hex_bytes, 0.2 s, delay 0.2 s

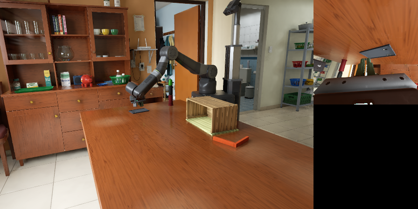R -132 373 1567, 20 69 70, -98 18 9, 6. Base. Camera 1210, -1 23 97, 100 3 0

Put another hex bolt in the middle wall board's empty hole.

95F71C64F77C89D694FFE800800800
